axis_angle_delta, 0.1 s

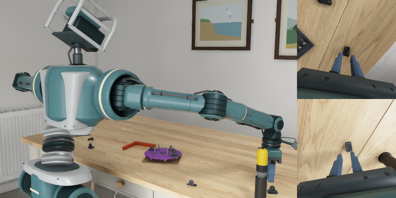R 472 -582 57, 0 0 -100, -78 -62 0, 24. L 351 614 57, 0 0 -100, -96 -28 0, 24. Base. Camera -771 -1121 543, 72 68 -14, 68 -73 0

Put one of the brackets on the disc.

right position: 0.0 -1.3 -0.1; rotation: 0.00 0.00 -1.00 2.5
left position: 0.0 0.0 0.0
base: 0.0 0.0 0.0
